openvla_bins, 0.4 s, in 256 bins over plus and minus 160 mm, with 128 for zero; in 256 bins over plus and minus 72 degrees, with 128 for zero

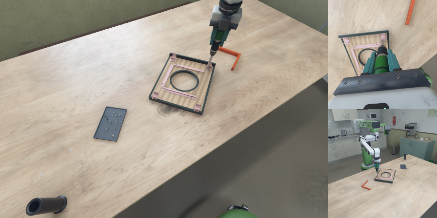R 218 -279 598, 2 46 89, 97 22 -14, 31. Base. Head -31 59. Camera 557, 0 -51 -86

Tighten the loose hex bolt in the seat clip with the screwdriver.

128 130 133 128 128 128 1 128 128 128 128 128
